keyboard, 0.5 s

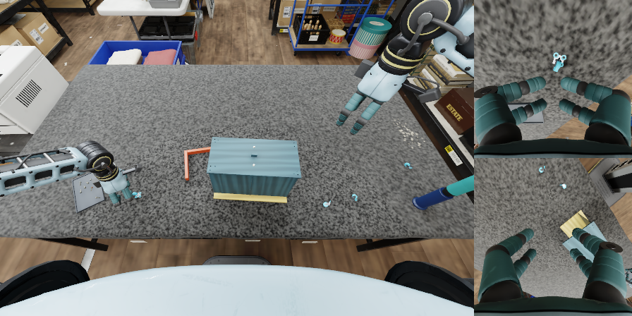R 290 342 330, 0 100 0, -70 0 -71, 56, tips 18 -36 131, 19 36 131, -19 36 131, -19 -36 131. L -403 644 252, -11 99 -7, 48 0 -88, 18, tips 19 17 109, 19 -17 109, -19 -17 110, -19 17 110. Base. Head 0 58. Camera 1441, 0 85 53, 100 0 0

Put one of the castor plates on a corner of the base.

L> a4 f17 s1 e9
